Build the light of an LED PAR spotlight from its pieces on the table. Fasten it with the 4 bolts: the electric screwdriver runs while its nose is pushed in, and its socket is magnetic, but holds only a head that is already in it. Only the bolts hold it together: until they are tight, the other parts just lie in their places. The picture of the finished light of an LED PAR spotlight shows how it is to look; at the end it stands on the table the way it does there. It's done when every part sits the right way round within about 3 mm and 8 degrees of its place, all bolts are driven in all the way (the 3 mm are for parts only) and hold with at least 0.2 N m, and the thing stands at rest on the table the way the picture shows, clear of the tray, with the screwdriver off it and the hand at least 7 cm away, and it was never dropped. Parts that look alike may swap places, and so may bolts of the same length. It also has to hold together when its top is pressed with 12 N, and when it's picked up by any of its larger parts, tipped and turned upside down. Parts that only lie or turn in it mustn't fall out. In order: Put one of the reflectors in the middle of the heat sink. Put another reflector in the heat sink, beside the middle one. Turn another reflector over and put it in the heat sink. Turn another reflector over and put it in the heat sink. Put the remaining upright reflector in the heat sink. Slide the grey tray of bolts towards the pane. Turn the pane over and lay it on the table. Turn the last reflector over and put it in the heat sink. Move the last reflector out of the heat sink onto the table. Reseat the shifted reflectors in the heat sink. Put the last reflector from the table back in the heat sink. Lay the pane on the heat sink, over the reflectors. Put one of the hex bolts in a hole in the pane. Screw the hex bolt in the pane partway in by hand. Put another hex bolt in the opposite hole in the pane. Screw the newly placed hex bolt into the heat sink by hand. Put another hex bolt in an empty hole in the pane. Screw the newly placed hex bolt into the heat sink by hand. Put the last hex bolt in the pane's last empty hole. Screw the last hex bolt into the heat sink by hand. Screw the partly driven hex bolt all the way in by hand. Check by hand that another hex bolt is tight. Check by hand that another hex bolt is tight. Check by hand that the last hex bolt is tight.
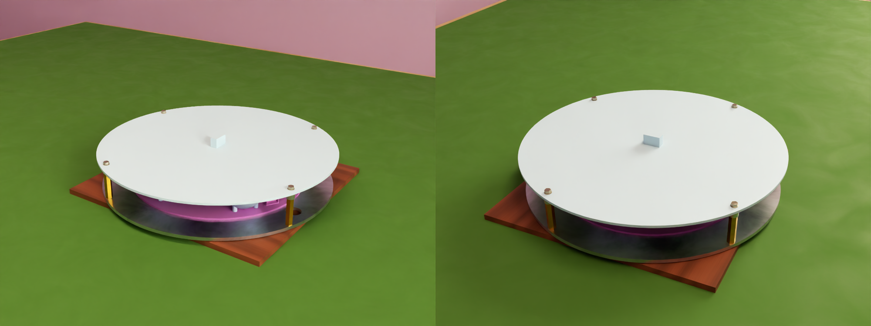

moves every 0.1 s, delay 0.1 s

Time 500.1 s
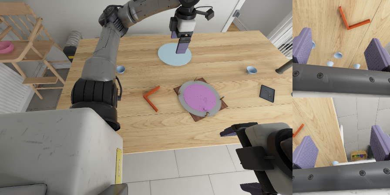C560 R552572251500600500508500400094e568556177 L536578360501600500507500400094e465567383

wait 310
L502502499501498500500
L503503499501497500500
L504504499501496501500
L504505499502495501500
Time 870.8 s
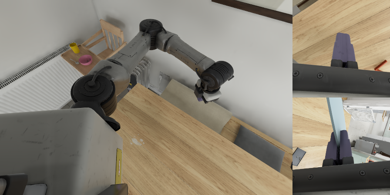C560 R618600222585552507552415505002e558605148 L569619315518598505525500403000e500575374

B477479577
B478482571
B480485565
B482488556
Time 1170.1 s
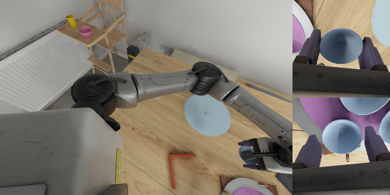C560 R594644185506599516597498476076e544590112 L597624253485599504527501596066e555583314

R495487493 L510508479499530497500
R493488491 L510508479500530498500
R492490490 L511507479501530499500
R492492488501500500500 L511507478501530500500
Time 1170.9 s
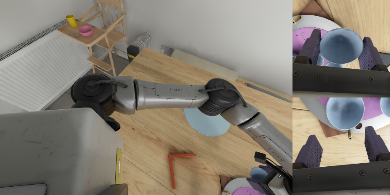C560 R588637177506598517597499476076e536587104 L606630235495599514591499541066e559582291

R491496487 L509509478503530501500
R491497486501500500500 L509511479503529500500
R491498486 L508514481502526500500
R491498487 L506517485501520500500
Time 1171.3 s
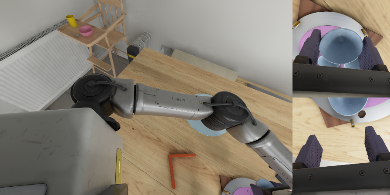C560 R585635171505598519597499476076e531585099 L610635226500598518600500500066e558582279

R493497488501501500500 L504518490501514500500
R494497489 L503516494501508500500
R494498490 L501512497500504500500
R495498492 L500508499
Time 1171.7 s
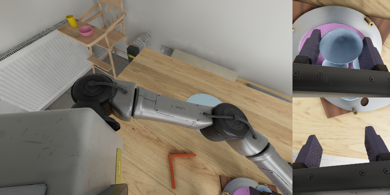C560 R582634166506598519597499476076e526584095 L612642222503598519598500482066e557585274

R496498493 L500506500
R496498494 L500505500
R496498495 L500504499
R497499496501500500500
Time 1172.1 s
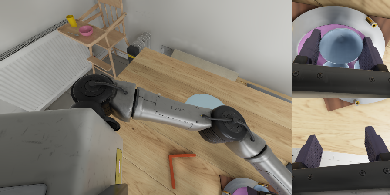C560 R580633163506598520597499476076e523583093 L612644222503598519598500482066e557586274

hold
hold
hold
hold
hold
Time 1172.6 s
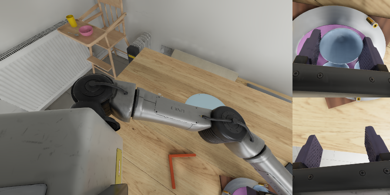C560 R579633162506598520597499476076e522583093 L612644222503598519598500482066e557586273

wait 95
L500501499503500500500
L500503498508500499500
L500506496510500498500
L500509496510500498500
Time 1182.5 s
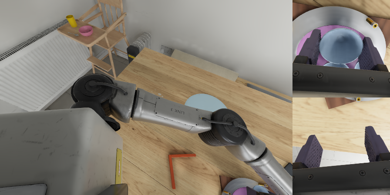C560 R579633162506598520597499476076e522583093 L612645221504597526598501482066e556586268

L500509498508500499500
L499506500
L499504500
L500503500
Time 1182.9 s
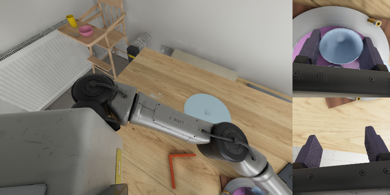C560 R579633162506598520597499476076e522582093 L612648220505594534598501482066e554587263

L501503499
hold
L499501499
L497501499
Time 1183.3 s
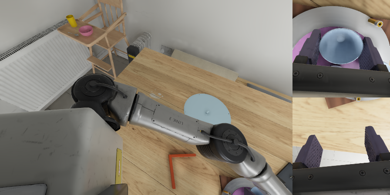C560 R579633162506598520597499476076e522583093 L612649220505594534598501482066e554588262

R500500500 L498501499
L500501498
hold
L498501498
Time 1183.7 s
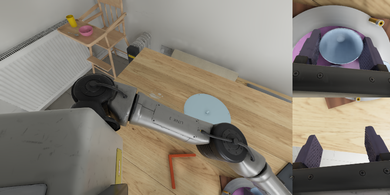C560 R579633162506598520597499476076e522583093 L612649220506594534598501482066e553588261

L498501499
L500501498
hold
L498501499
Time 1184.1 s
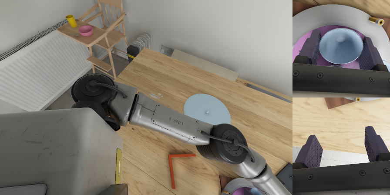C560 R579633162506598520597499476076e522583093 L612649220505594534598501482066e553588260

L498501500
L499501500498500501500
L500501501495500501500
L500502501493500501500
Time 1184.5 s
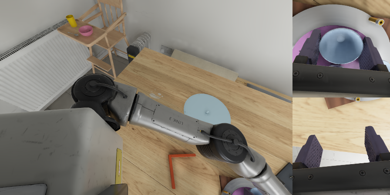C560 R579633162506598520597499476076e522583093 L612649220505594533598501482066e554588263

L500502502492500501500
L500502502492499502500
L499502502493498502500
L499502501494497501500
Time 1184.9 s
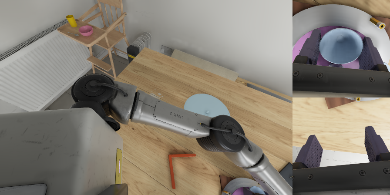C560 R579633162506598520597499476076e522583093 L612650220503598522599501483066e555589269

L500502501496500501500
L501502501498506500500
L501502501499505500500
L500502500500498500500
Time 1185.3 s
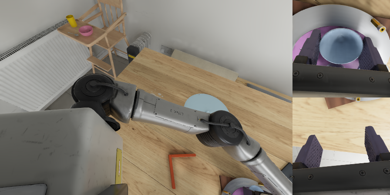C560 R579633162506598520597499476076e522583093 L612650221503599517598501480066e556589272

hold
L500502500501500500500
hold
L500502500501501499500
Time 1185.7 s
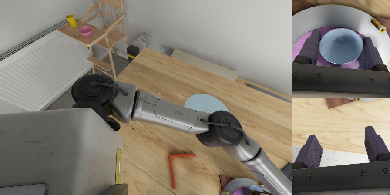C560 R579633162506598520597499476076e522583093 L612650221502598517598501482066e556589271

hold
hold
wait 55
L499502500500500500514
L499502500500500500510
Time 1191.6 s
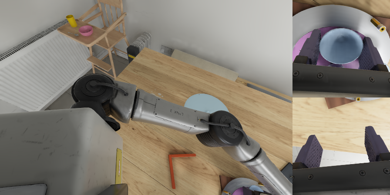C560 R579633162506598520597499476076e522583093 L612650221503598518598500481066e556589271

hold
L500501500
L501499500500500500508
L500491500
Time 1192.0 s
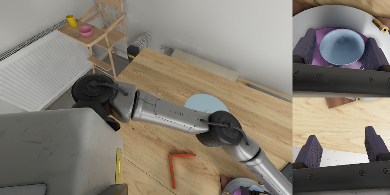C560 R579633162506598520597499476076e522582093 L612651221503598518598500481077e556589271

L498481500500501500500
L491471499500506500500
L481465497500512500500
L468466495499518501500
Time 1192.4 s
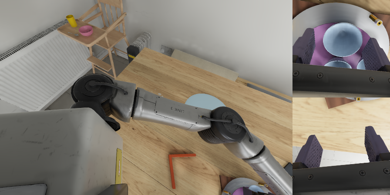C560 R579633162506598520597499476076e522583093 L609642220504598517597500476088e558584277

L459471494499524501500
L454475493499527501500
L453476493499528501500
L452477493499529501500
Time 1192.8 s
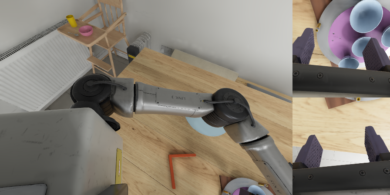C560 R579633162506598521597499476076e522583093 L593630218509599514583500445088e559578288

L452479493499529501500
L451488493499530501500e500498509
L451501493500531500500
L452515493501530499500
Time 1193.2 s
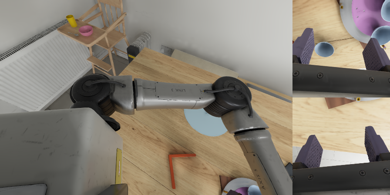C560 R579633162506598520597499476076e522583093 L573623215514599507553499415088e560576293

L454524493501529498500
L455529493501529498500
L455530494501528498500
L456529494501528498500
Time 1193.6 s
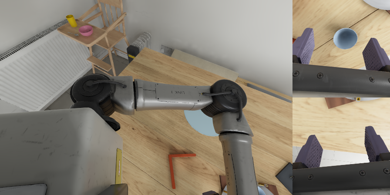C560 R579633162506598520597500476076e522582093 L554633212519598502514499401088e559580291

L459528494501527498500
L465524495501523499500
L473519496501518499500
L484512497500510499500
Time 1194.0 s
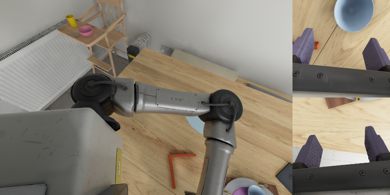C560 R579633162506598520597500476076e523582093 L538644210521598496478501402088e558585286

L494505499500504500500
hold
hold
L500500500
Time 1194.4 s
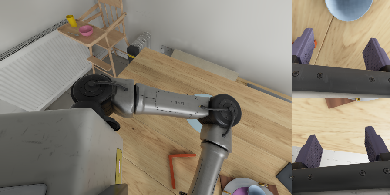C560 R579633162506598520597499476076e522582093 L536646209521598495472501404088e558586285

hold
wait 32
L507500498500501500500
L517500495500502501500
L528500492500503502500
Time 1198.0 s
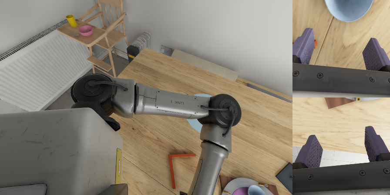C560 R579633162506598520597500476076e523582093 L538646208521598495471501404088e558585286

L534501490500503502500
L530505491500503502500
L520511493
L510513496
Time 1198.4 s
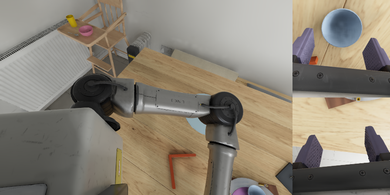C560 R579633162506598520597499476076e522583093 L550647205518598494467500406088e558585286

L504511498500501500500
L502508500
L502506500
L501505501
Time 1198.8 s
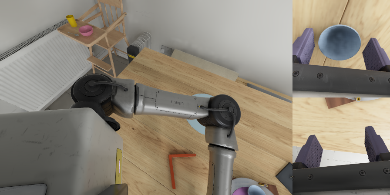C560 R579633162506598520597499476076e522582093 L552652204517598494466500406088e558587285

L500504500
hold
hold
L500500500500500500467
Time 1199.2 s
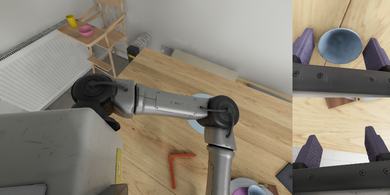C560 R579633162506598520597499476076e522582093 L552653204517598494466500406088e558588285

hold
hold
hold
hold
hold
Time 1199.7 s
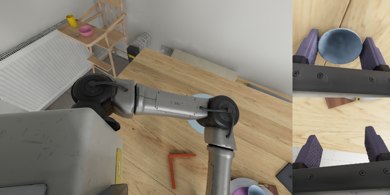C560 R579633162506598520597499476076e522582093 L552653204517598494466500406067e558588285

hold
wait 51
L500498500
L500489500
L502478501
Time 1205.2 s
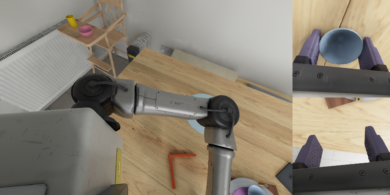C560 R579633162506598520597499476076e523582093 L552651204517598494466500406066e558587285

L509468501
L518463502501499500500
L528465503
L537471504500499500500
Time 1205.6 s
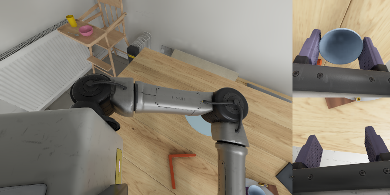C560 R579633162506598520597499476076e522582093 L558637205517598495467501406066e559578287

L543477505
L545483506499499500500
L546496506
L545507506500499499500
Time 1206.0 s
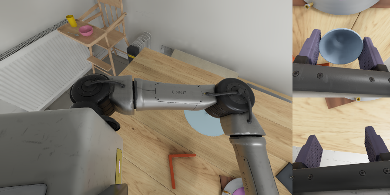C560 R579633162506598520597499476076e522583093 L577631207517598494468500405066e560574290

L541515505
L534517504500499499500
L522517503
L512515501
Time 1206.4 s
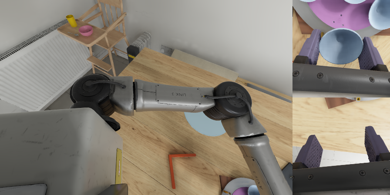C560 R579633162506598520597499476076e522582093 L591637209517598494469500405066e559577289

L505512500
L502509499
L501506500
L501505500
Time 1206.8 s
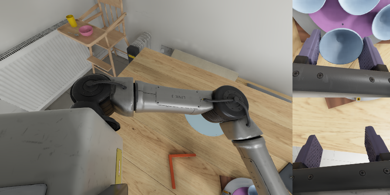C560 R579633162506598520597499476076e522582093 L592641209518598495469500405066e559579288

L500504500
L500504500
hold
hold
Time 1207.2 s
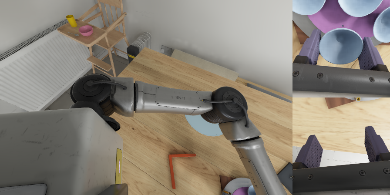C560 R579633162506598520597499476076e523582093 L593642209518598494469500405066e559580287

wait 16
L499501500
L499504500501499497500
L498507499502499494500
L498509499503499493500
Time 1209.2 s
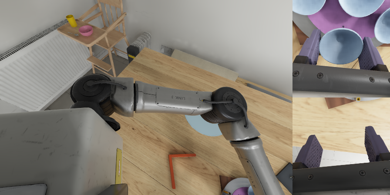C560 R579633162506598520597499476076e522582093 L592644209522598496470503405066e559581287

L499509500504499493500
L499509500503499495500
L499509499502500496500
L500508499501500498500
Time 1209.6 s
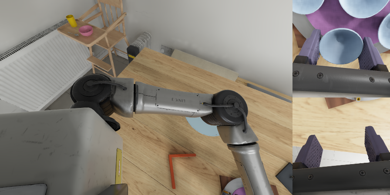C560 R579633162506598520597499476076e522582093 L592648208529596500472509405066e559581285

L500505500
L500503500
L500502500
L500502499
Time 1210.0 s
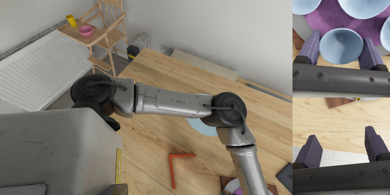C560 R579633162506598520597499476076e522582093 L592649208530595501472510405066e559582284

L500501498
L499501499
L498501500
L499501500
